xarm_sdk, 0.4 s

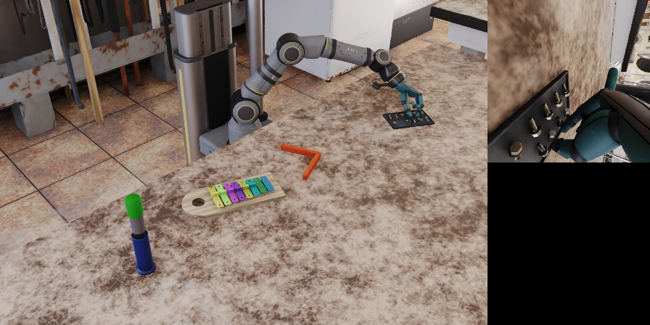R 503 379 27, 57 -42 -71, 53 84 -8, 4, tips 12 28 104, 13 52 105, 5 37 62. Base. Camera 1356 -1071 967, -63 51 -58, 65 76 -3
arm.set_servo_cartesian([503.3, 378.6, 27.0, -173.9, 44.8, 151.9])
arm.set_gripper_position(44)
arm.move_thumb(12.2, 27.5, 104.0)
arm.move_index(13.3, 51.5, 105.4)
arm.move_middle(5.3, 37.0, 61.8)
base.move(0.0, 0.0, 0.0)

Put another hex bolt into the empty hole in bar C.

arm.set_servo_cartesian([504.2, 378.9, 13.3, -172.4, 47.7, 153.4])
arm.set_gripper_position(46)
arm.move_thumb(12.2, 27.3, 104.0)
arm.move_index(12.4, 52.2, 105.5)
arm.move_middle(5.3, 37.0, 61.9)
